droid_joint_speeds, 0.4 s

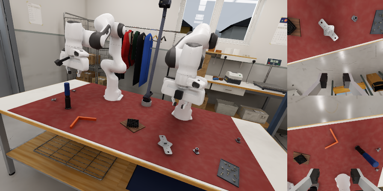R joints 2 -4 2 121 -2 62 12, 592 -330 353, 3 -3 -100, -13 -99 3, 61. L joints 5 1 0 120 0 60 -11, 604 308 319, -1 0 -100, 28 96 0, 30. Camera 1262 304 576, -90 -25 -35, -31 94 13

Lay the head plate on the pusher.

[-0.20, 0.14, -0.20, 0.09, -0.11, -0.33, 0.06, 0.24, 0.01, 0.15, 0.04, 0.47, -0.01, -0.62, -0.87, 0.63]
